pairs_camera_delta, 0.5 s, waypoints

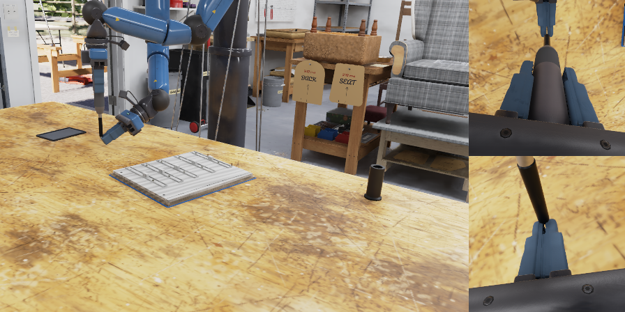R -420 -56 1452, -72 61 -33, -58 -28 76, 1. L -425 -213 1391, -5 95 31, 40 30 -87, 31. Base. Camera 1244, 5 -95 -32

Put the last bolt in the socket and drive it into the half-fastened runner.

R: position x=+0 y=+0 z=+0 rotation rx=-0.1 ry=-0.1 rz=+0.1 grip=-1 | L: position x=-1 y=-2 z=+2 rotation rx=+2.8 ry=-34.5 rz=-11.1 grip=-31 | base forward=+0 left=+0 turn_left=+0.0
